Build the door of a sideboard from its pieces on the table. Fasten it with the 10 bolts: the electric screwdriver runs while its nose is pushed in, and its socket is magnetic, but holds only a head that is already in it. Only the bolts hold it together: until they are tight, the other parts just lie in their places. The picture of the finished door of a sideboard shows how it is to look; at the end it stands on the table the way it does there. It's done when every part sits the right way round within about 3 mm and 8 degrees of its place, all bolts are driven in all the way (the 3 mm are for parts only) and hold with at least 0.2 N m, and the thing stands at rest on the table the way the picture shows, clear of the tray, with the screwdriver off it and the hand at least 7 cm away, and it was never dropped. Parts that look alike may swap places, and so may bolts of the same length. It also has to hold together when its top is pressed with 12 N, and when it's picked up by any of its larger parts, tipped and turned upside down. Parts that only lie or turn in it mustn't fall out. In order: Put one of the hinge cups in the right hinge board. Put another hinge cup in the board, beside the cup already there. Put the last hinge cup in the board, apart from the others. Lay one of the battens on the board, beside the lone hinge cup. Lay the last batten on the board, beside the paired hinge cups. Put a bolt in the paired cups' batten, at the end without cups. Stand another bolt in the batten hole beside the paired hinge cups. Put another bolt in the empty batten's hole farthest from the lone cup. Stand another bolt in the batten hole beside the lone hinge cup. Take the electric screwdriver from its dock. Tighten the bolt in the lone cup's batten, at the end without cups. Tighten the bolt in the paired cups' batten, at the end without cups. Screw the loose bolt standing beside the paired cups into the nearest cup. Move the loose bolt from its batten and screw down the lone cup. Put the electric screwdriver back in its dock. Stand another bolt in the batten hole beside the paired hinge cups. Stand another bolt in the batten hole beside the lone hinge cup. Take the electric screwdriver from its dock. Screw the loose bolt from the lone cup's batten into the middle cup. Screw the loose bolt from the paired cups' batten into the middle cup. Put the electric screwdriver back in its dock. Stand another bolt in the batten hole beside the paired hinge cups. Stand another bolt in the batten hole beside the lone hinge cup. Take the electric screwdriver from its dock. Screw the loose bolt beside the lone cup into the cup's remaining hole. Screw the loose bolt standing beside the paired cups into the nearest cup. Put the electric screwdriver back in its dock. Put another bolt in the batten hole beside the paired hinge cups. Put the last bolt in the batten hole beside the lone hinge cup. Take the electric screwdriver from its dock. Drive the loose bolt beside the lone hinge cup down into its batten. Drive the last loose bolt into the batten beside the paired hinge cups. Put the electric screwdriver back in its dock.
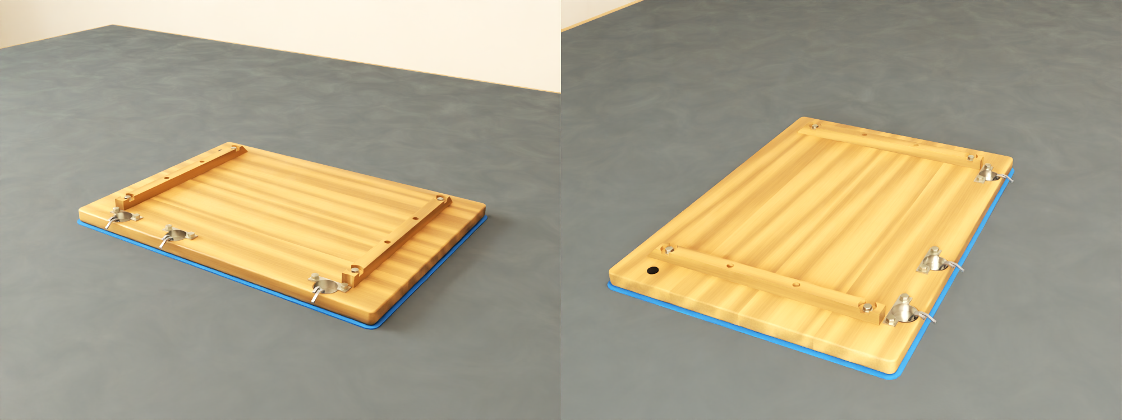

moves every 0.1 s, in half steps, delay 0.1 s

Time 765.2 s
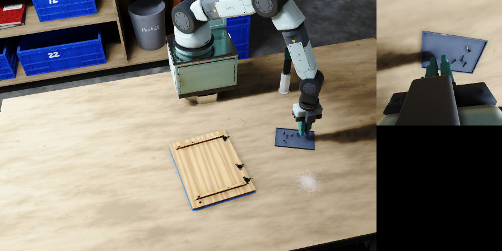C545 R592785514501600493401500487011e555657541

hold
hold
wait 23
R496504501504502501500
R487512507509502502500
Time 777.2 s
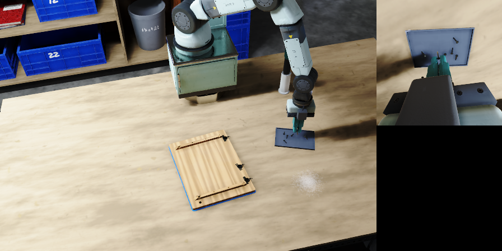C545 R585783517498600493400498500006e555653544

R443480460500442525500
R445482457499442531500
R449486457501444533500
R448488455504444536500
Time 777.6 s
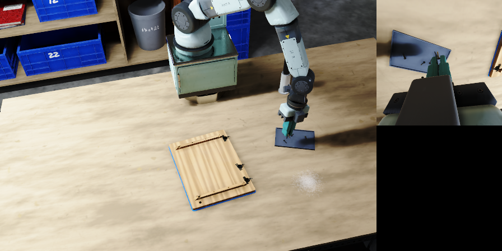C545 R573779508483598490411480459006e550651541

R448488453507448537500
R445488451509448539500
R449486450511450538500
R451486448514450542500
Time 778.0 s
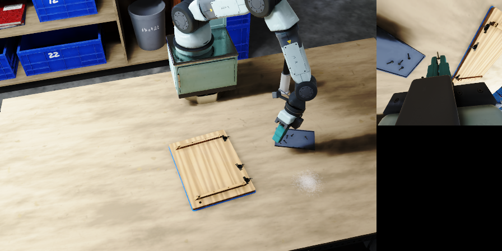C545 R562776498463592485441464428006e549654537

R451488448516452543500
R451492448521456544500
R453494447521458544500
R454496445523460546500
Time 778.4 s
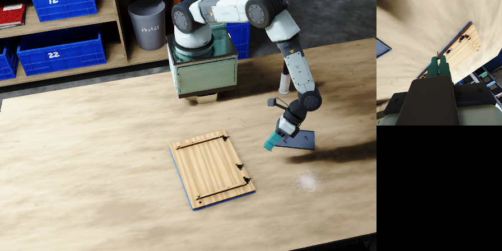C545 R551774486439577480485464408006e550663532

R454496443526462547500
R454500443526468549500
R454502445526470551500
R454508445524476552500
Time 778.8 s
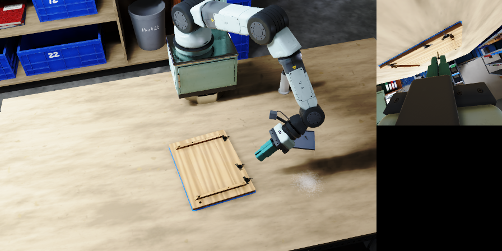C545 R542773476423559477514481403006e552673528

R452512444518482551500
R455516449508490543500
R459520456500496533500
R468524468496500519500
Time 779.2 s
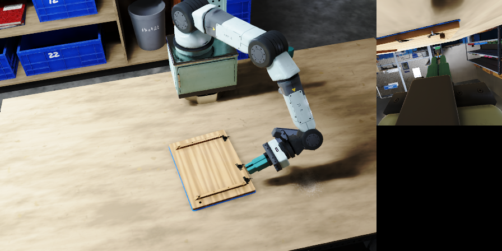C545 R532776465410534474528500404006e553694525

R477528479
R487524489499498502500
R497516495
R500508498
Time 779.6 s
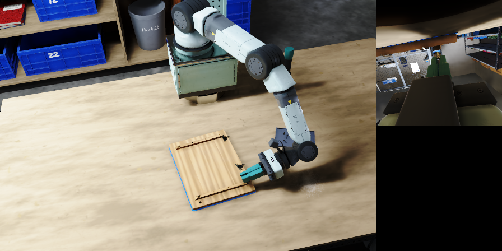C545 R528781461408527473528500404006e551705523

hold
hold
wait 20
R500502500
R502502500
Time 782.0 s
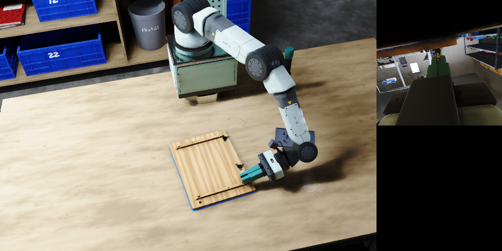C545 R528781460408528473528500404006e551706523

R502504500
R502504500
R500506500
hold
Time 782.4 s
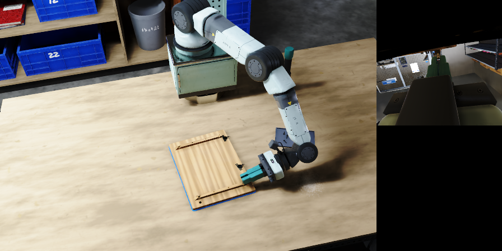C545 R529782460408527473528500404006e551707524

R500504500
hold
hold
hold
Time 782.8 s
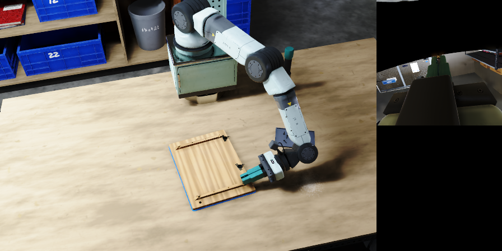C545 R529782460408527473528500404006e551708524

hold
hold
hold
R500502500
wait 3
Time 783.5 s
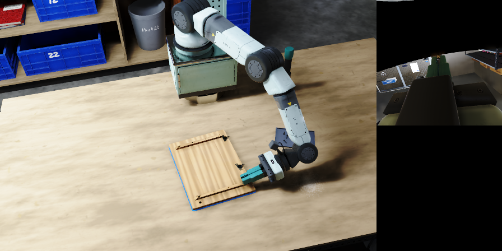C545 R529782460408527473528500404006e551708524

R500504500
hold
R500502500
R500500502
hold
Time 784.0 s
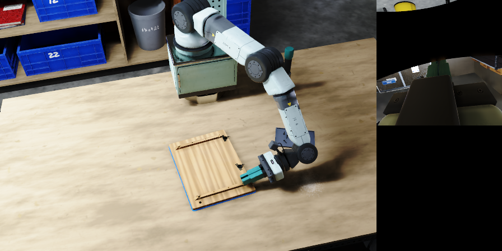C545 R528783460408527473528500404006e551708524

R500502502
hold
R500504502
hold
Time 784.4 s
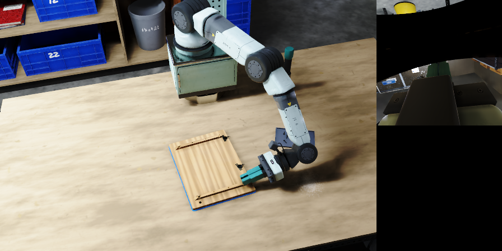C545 R528783460408527473528500404006e551708524

hold
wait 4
Re519506518
hold
hold
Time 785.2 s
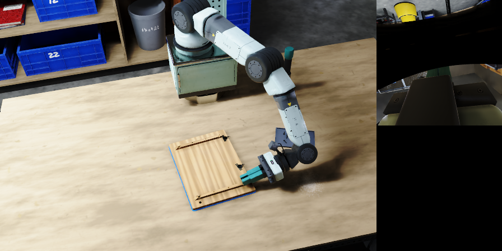C545 R528783460408527473528500404006e552709525

R500502500
hold
R500502500
R500502500
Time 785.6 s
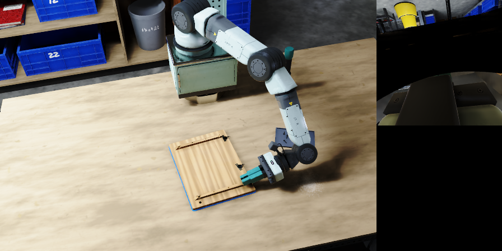C545 R528784460408527473528500404006e553710526

hold
R500502500
R500504500
hold
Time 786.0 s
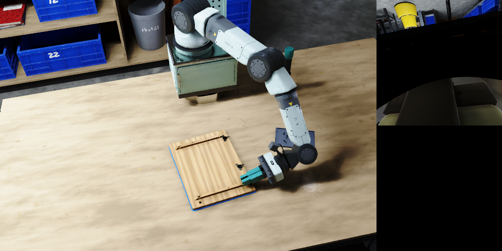C545 R528784460408528473528500404006e553710526

hold
hold
hold
hold
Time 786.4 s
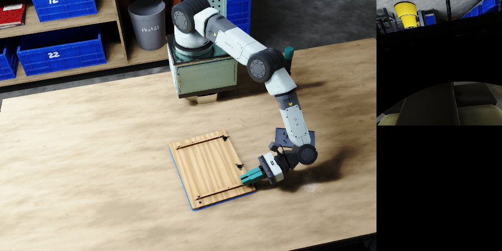C545 R528784460408527473528500404006e553711526

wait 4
R500502500
R500500500
hold
R500500500500500500515
R500500500500500500512
hold
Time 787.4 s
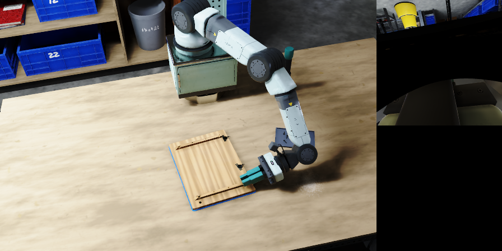C545 R528784460408527473528500404017e553710526

hold
hold
hold
hold
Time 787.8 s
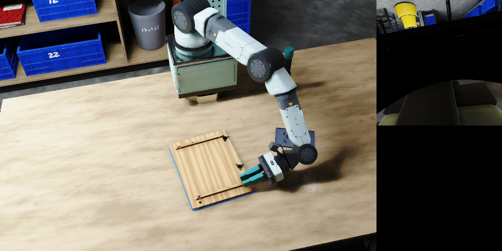C545 R529784460408527473528500404018e553710526

hold
hold
hold
hold
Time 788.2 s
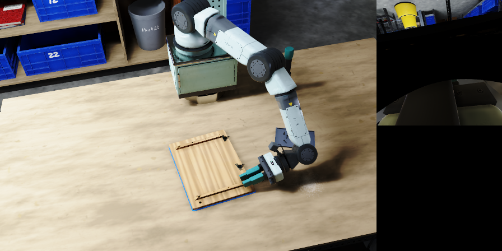C545 R528784460408527473528500404018e553710526

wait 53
R502492501
R505482503
R516470507501500496500e517464510
R530462515502500491493
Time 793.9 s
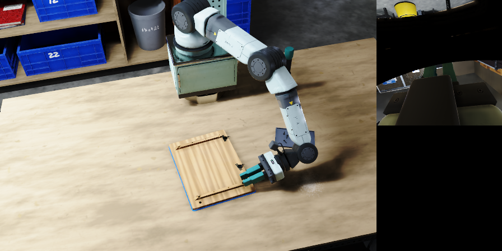C545 R529782461408528473528500404018e554706527

R550462529500502475500
R565470542498504457500
R573478549491510445500
R570486551484518442500
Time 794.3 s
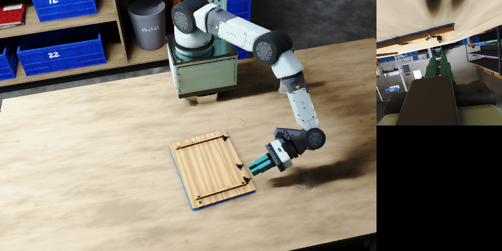C545 R538775466414543474527495404011e557692529

R565494550482524441500
R565498548482528443500
R564500547483532444500
R562504545486536448500
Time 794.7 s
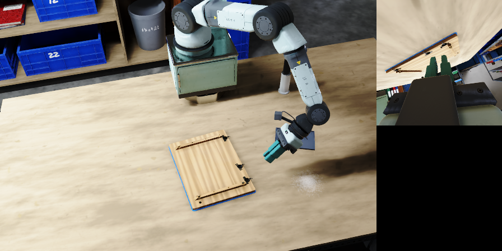C545 R553773476435572478505475403011e556671533

R562506547488538447500
R567508550490540447500
R570508551492544450500
R568510552497546451500
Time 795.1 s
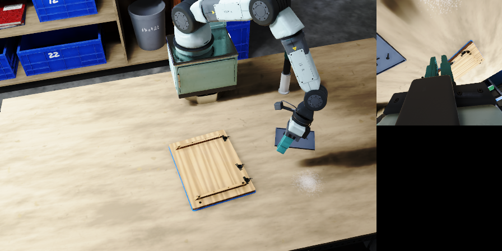C545 R566775486461591483469470410011e553660536

R570512553499546453500
R572514553502548456500
R576516554503550460500
R573520549505552468500
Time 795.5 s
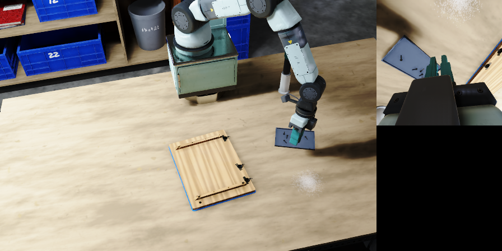C545 R581777498489599490432485428011e551655538

R566522546505546478500
R559522542504542489500
R547522534501528496500
R533524527500514498500
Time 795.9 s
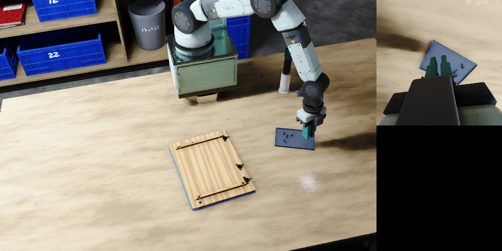C545 R595781507503600494411499455011e555657541

R518522514
R508518506
hold
R502504500
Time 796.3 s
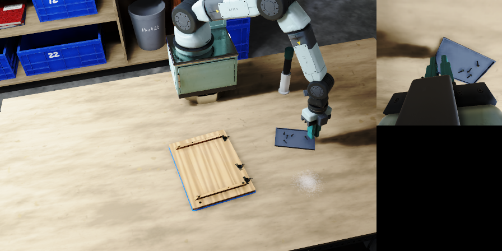C545 R600786511503600493408500461011e560662544

hold
R500500500
hold
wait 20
R497500503
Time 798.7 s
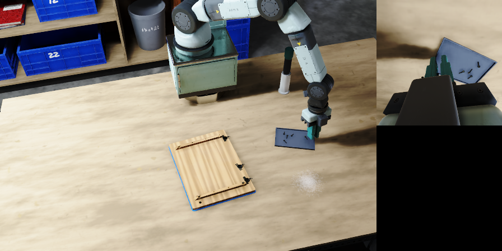C545 R600786511503600493408500461011e560662544

R490502511
R482508521
R474514529500498500500
R474518529
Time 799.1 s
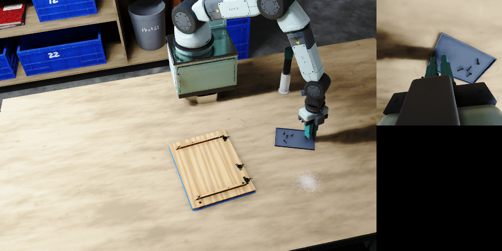C545 R598788514503600493408500461011e560661544

R480522521
R489520513
R496514507
R499506502
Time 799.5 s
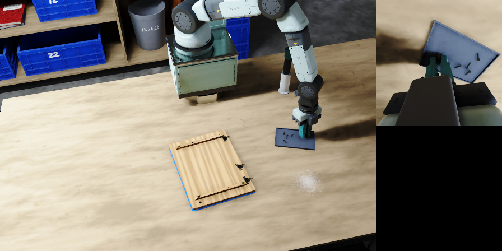C545 R594791518503600493408500460011e561661545

hold
R500502500
R500502500500500500489
hold
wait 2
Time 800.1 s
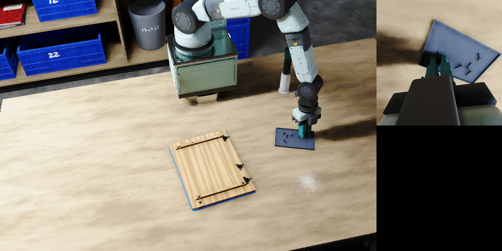C545 R594792518503600493408500460006e561661545

hold
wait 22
R500494500
R500484502
R492468502500498500500
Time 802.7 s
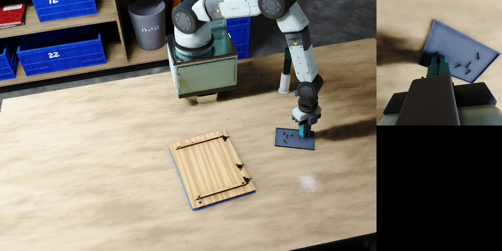C545 R594791518503600493408500460006e561661545

R478456501500494500500
R454456498499482506500
R428460500502468516500
R410468501504458526500
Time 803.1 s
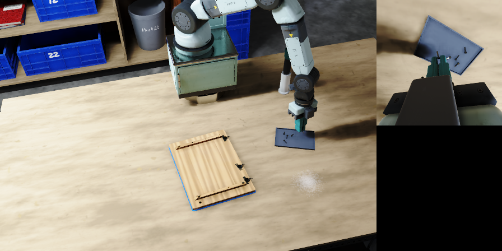C545 R587783518501600493412498452006e557653546

R402472501509456537500
R403476500512460542500
R407476497515460546500
R411482496517462547500
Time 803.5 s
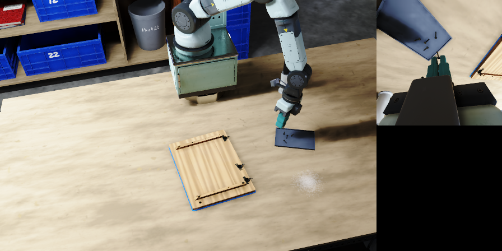C545 R567777518477597497434482427006e552648546

R413486496519464547500
R415490497521468546500
R415492497526468547500
R417494497528470549500
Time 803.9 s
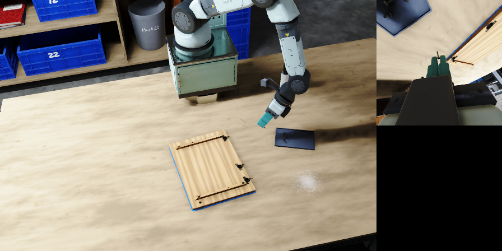C545 R549774518447585501462478410006e553650544

R421494498527474547500
R420498500530478548500
R416502501530482550500
R416508501526488549500
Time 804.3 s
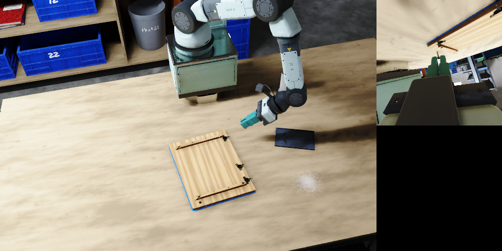C545 R532773518421561505485490402006e556660540

R418512503521492546500
R429518504513496538500
R439522504507498531500
R458524504502500518500
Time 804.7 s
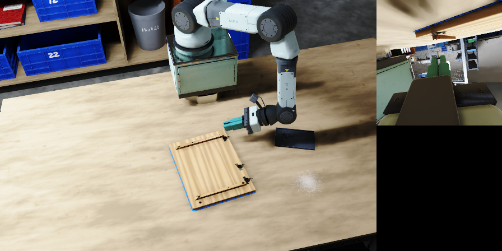C545 R516776518406533508492499400006e560677536

R470528503
R484522500
R493514497
R498508499
